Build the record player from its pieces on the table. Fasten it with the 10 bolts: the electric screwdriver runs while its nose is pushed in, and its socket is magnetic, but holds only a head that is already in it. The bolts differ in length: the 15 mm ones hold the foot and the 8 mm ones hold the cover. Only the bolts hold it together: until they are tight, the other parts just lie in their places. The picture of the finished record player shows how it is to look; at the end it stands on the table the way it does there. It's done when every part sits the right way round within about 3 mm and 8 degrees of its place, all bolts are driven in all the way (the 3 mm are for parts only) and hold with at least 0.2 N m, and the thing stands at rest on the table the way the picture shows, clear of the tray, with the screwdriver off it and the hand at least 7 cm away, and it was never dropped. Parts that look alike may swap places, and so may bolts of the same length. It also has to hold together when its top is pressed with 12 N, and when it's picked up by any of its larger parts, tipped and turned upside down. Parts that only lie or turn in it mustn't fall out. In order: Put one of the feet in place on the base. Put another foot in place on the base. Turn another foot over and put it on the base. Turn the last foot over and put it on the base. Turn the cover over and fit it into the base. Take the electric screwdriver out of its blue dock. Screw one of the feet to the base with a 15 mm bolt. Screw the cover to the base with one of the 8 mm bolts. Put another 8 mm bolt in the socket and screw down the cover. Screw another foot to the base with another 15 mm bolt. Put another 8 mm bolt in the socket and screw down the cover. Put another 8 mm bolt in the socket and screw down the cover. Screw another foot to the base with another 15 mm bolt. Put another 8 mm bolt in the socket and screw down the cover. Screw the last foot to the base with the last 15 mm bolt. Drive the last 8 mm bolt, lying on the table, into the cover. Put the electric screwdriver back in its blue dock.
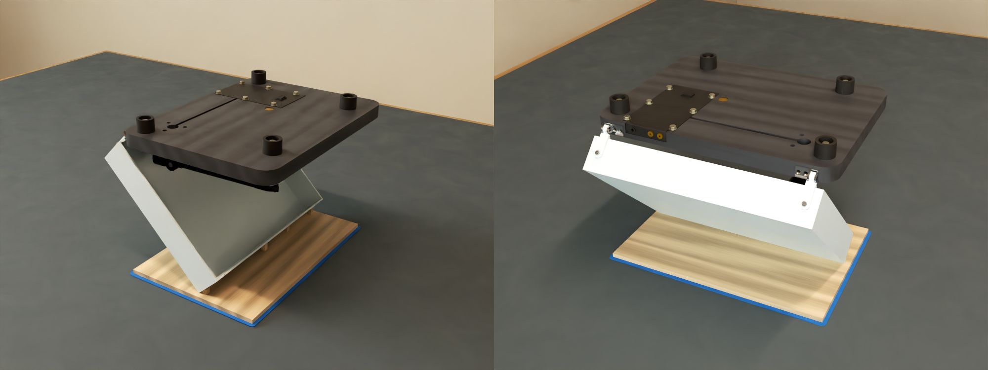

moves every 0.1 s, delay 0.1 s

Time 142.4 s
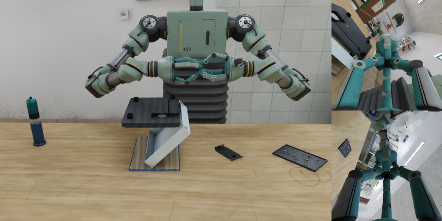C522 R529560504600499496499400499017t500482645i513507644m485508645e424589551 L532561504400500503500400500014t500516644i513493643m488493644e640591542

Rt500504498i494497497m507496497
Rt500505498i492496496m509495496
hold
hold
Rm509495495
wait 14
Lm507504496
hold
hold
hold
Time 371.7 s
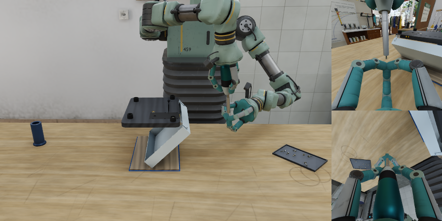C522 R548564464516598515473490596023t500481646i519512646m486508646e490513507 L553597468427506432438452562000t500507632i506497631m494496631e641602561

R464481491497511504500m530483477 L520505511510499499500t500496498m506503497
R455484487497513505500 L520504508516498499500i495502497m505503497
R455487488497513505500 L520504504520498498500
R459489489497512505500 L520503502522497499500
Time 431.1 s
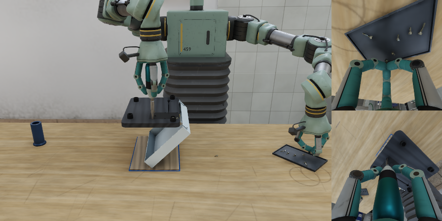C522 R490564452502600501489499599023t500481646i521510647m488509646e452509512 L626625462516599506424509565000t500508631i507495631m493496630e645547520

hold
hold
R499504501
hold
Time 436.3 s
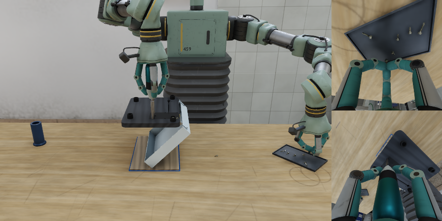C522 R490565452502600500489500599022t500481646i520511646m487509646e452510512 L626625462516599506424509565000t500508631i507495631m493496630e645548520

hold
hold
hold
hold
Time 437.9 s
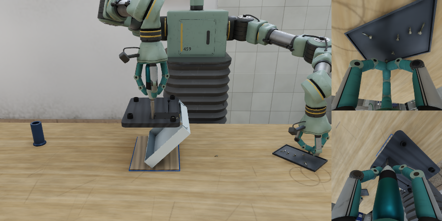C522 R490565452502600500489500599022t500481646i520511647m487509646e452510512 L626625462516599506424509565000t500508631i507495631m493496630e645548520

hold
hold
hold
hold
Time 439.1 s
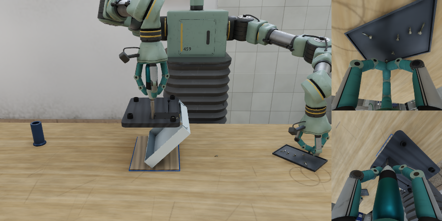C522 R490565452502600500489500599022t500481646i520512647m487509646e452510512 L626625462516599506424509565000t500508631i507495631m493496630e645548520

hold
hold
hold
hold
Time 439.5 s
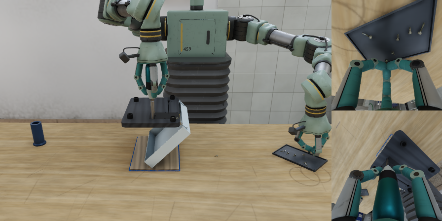C522 R490565452502600500489500599022t500481646i520512647m487509646e452510512 L626625462516599506424509565000t500508631i507495631m493496630e645548520

hold
hold
hold
hold
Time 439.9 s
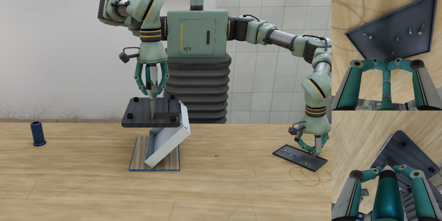C522 R490565452502600500489500599022t500481646i520512647m487509646e452510512 L626625462516599506424509565000t500508631i507495631m493496630e645548520

hold
hold
hold
hold
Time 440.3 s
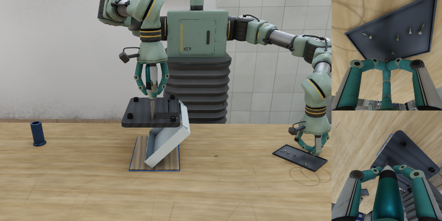C522 R490565452502600500489500599022t500481646i520512647m487509646e452510512 L626625462516599506424509565000t500508631i507495631m493496630e645548520

hold
hold
hold
hold
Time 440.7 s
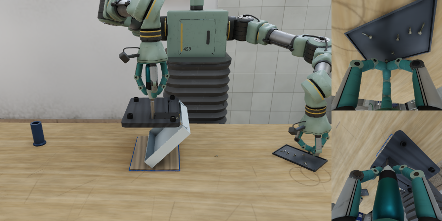C522 R490565452502600500489500599022t500481646i520512647m487509646e452510512 L626625462516599506424509565000t500508631i507495631m493496630e645548520

hold
hold
hold
hold
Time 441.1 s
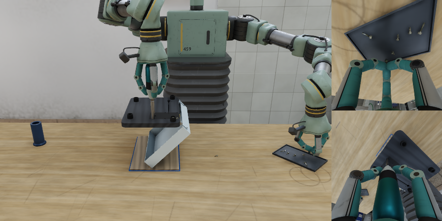C522 R490565452502600500489500599022t500481646i520512647m487509646e452510512 L626625462516599506424509565000t500508631i507495631m493496630e645548520

hold
hold
hold
hold
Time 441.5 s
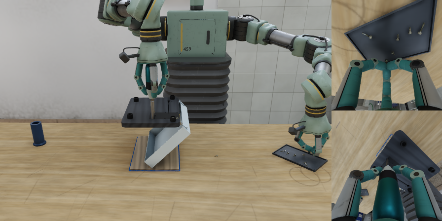C522 R490565452502600500489500599022t500481646i520512647m487509646e452510512 L626625462516599506424509565000t500508631i507495631m493496630e645548520

hold
hold
hold
hold
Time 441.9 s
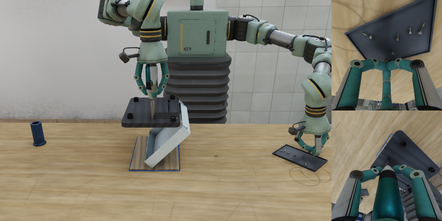C522 R490565452502600500489500599022t500481646i520512647m487509646e452510512 L626625462516599506424509565000t500508631i507495631m493496630e645548520

hold
hold
hold
hold
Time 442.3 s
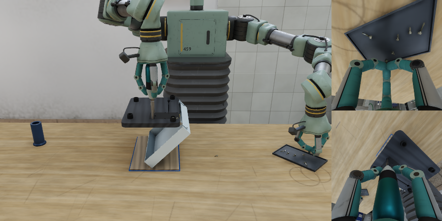C522 R490565452502600500489500599022t500481646i520512647m487509646e452510512 L626625462516599506424509565000t500508631i507495631m493496630e645548520

hold
hold
hold
hold
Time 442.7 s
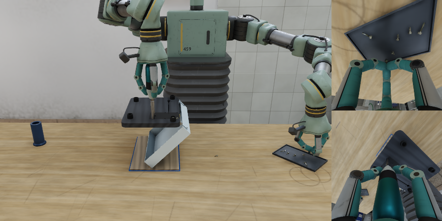C522 R490565452502600500489500599022t500481646i520512647m487509646e452510512 L626625462516599506424509565000t500508631i507495631m493496630e645548520

hold
hold
hold
hold
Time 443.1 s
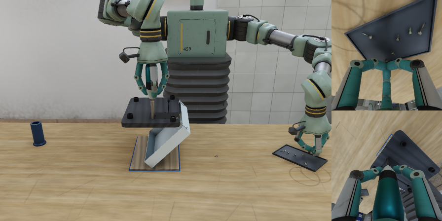C522 R490565452502600500489500599022t500481646i520512647m487509646e452510512 L626625462516599506424509565000t500508631i507495631m493496630e645548520

hold
hold
hold
hold
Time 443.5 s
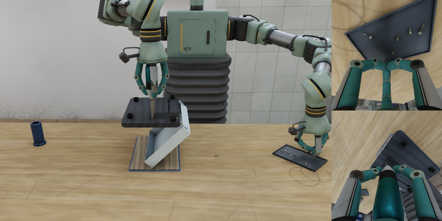C522 R490565452502600500489500599022t500481646i520512647m487509646e452510512 L626625462516599506424509565000t500508631i507495631m493496630e645548520

hold
hold
hold
hold
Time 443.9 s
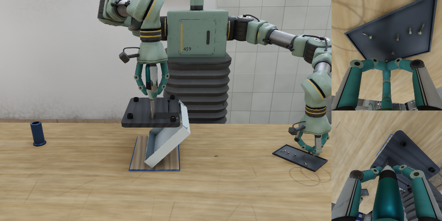C522 R490565452502600500489500599022t500481646i520512647m487509646e452510512 L626625462516599506424509565000t500508631i507495631m493496630e645548520

hold
R499511502
R499509502
R499506502
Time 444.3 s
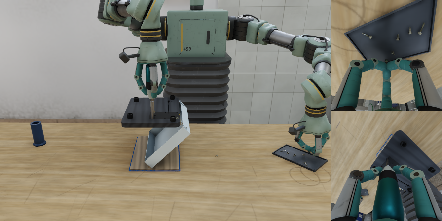C522 R491565452502600500489500599022t500481646i520512647m487509646e452510512 L626625462516599506424509565000t500508631i507495631m493496630e645548520

R498503501
R498501501
R498498502
R499495503
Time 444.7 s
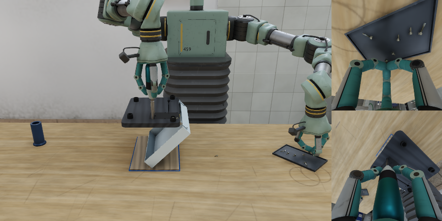C522 R490564451502600501489499599022t500481646i520512647m487509646e453509512 L626625462516599506424509565000t500508631i507495631m493496630e645548520

R499494503
R499494502
R499494502
hold
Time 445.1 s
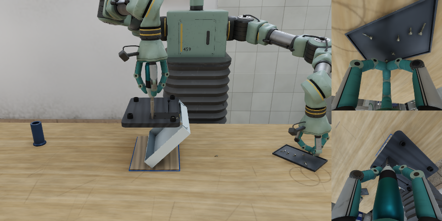C522 R490563451502600501489499599022t500481646i520512647m487509646e453508512 L626625461516599506424509565000t500508631i507495631m493496630e645547520

hold
hold
hold
hold
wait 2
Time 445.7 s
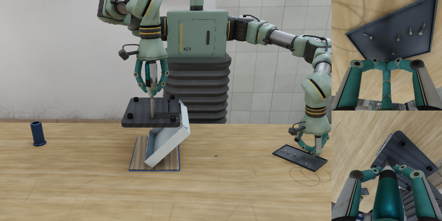C522 R490563452502600501489499599022t500481646i520512647m487509646e453508512 L626625462516599506424509565000t500508631i507495631m493496630e645547520

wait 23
R499496502
R499494502
R499492501
R500492502
R500494502
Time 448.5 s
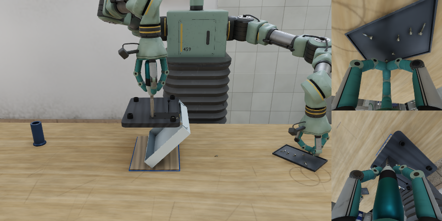C522 R490561452502600501489499599022t500481646i520512647m487509646e453507512 L626625462516599506424509565000t500508631i507495631m493496630e645547520

hold
hold
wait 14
Ri468479476
hold
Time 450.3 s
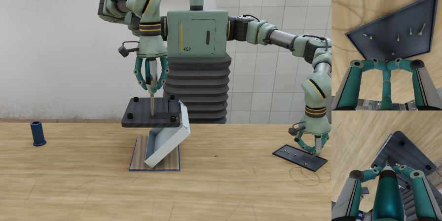C522 R490561452502600501489499599022t500481646i520512647m487509646e453507512 L626625462516599506424509565000t500508631i507495631m493496630e645547520

hold
Ri467480476
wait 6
R498499501
R498500501
R498501501
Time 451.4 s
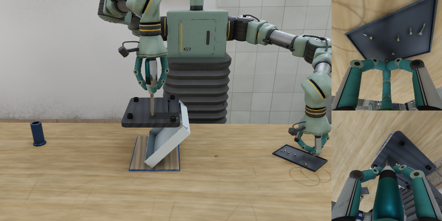C522 R490561451502600501489499599022t500481646i520512647m487509646e453507512 L626625462516599506424509565000t500508631i507495631m493496630e645547520

R499501502
R499501502
hold
R499499502
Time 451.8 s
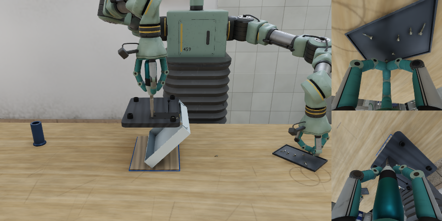C522 R490562451502600501489499599022t500481646i520512647m487509646e453508512 L626625462516599506424509565000t500508631i507495631m493496630e645547520

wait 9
R500499502
R500500502
hold
R499499501
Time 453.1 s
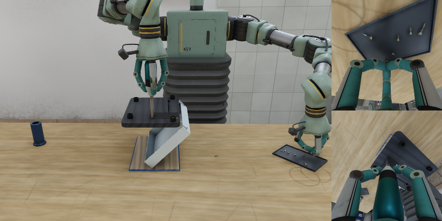C522 R490563451502600501489499599022t500481646i520512647m487509646e453508512 L626625462516599506424509565000t500508631i507495631m493496630e645547520

hold
R500498501
R501498502
R501498503
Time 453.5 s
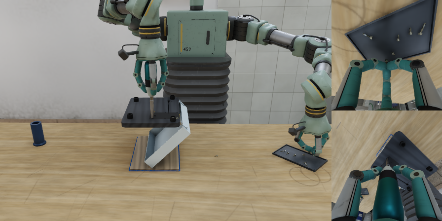C522 R490563451502600501489499599022t500481646i520512647m487509646e453508512 L626625462516599506424509565000t500508631i507495631m493496630e645547520

R499498504
hold
R497498503
R497498501
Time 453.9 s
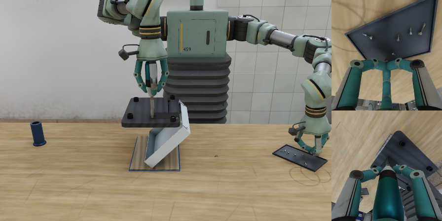C522 R490563452502600501489499599022t500481646i520512647m487509646e453508512 L626625462516599506424509565000t500508631i507495631m493496630e645547520

hold
R499498500
hold
R501498502
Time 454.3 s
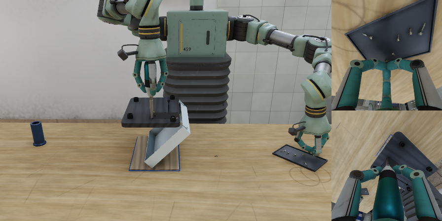C522 R490563451502600501489499599022t500481646i520512647m487509646e453508512 L626625462516599506424509565000t500508631i507495631m493496630e645547520

hold
hold
R499498502
hold
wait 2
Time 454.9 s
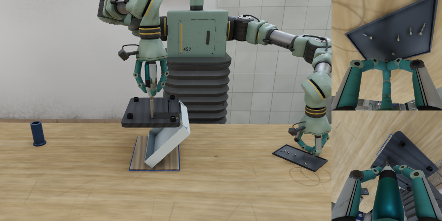C522 R490563451502600501489499599022t500481646i520512647m487509646e453508512 L626625462516599506424509565000t500508631i507495631m493496630e645547520

hold
hold
hold
hold
Rm529483476
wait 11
R500499502
R500499503
R501499503
R500498503
R499498503
R498498502
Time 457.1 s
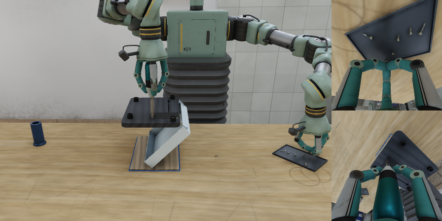C522 R490563452502600501489499599022t500481646i520512647m487509646e453508512 L626625462516599506424509565000t500508631i507495631m493496630e645547520

R497498501
R498498500
R500498500
R501498501
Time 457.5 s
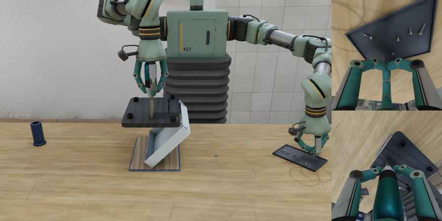C522 R490563451502600501489499599022t500481646i520512647m487509646e453508512 L626625462516599506424509565000t500508631i507495631m493496630e645547520

R502498502
R501498503
R500498504
R498499503
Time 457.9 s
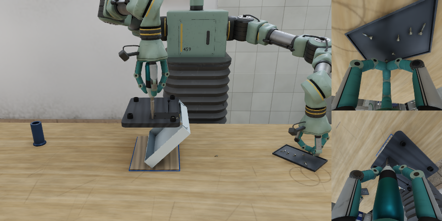C522 R491563451502600501489499599022t500481646i520512647m487509646e453508512 L626625462516599506424509565000t500508631i507495631m493496630e645547520

hold
hold
hold
hold
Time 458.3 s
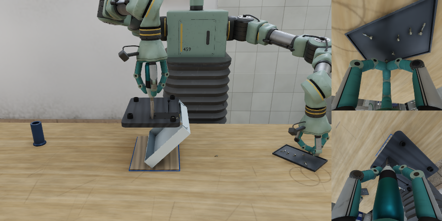C522 R490564452502600501489499599022t500481646i520512647m487509646e453509512 L626625462516599506424509565000t500508631i507495631m493496630e645547520

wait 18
R499497502
R500497502
R500497503
hold
R498498503
hold
R497498501
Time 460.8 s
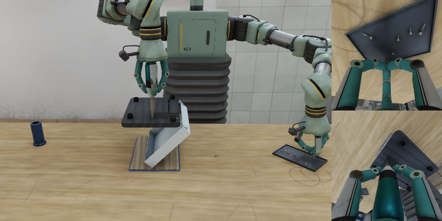C522 R490563452502600501489499599022t500481646i520512647m487509646e452508512 L626625462516599506424509565000t500508631i507495631m493496630e645547520

R499498500
R500498500
R502498501
hold
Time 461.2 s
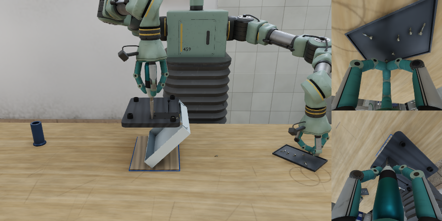C522 R490564451502600501489499599022t500481646i520512647m487509646e453508512 L626625462516599506424509565000t500508631i507495631m493496630e645547520

hold
R500498503
R499499503
hold
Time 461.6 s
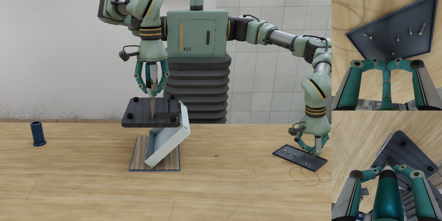C522 R491564452502600501489499599022t500481646i520512647m487509646e453508512 L626625462516599506424509565000t500508631i507495631m493496630e645547520

R498499502
hold
hold
hold
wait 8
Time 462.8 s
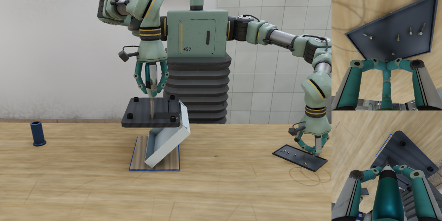C522 R490564452502600501489499599022t500481646i520512647m487509646e453509512 L626625462516599506424509565000t500508631i507495631m493496630e645547520

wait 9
R499497502
hold
R500497502
hold
R499498503
hold
R497498502
R498498500
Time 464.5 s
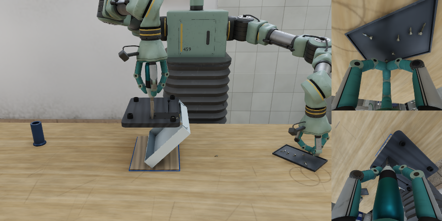C522 R490564452502600501489499599022t500481646i520512647m487509646e452508512 L626625462516599506424509565000t500508631i507495631m493496630e645547520

hold
R501498500
R502498501
R501498502
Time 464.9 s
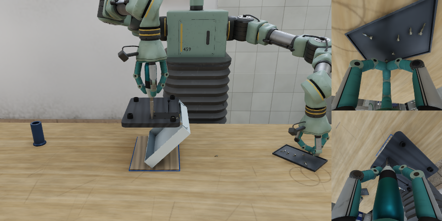C522 R490564451502600501489499599022t500481646i520512647m487509646e453509512 L626625462516599506424509565000t500508631i507495631m493496630e645547520

R500498504
hold
R498498503
hold
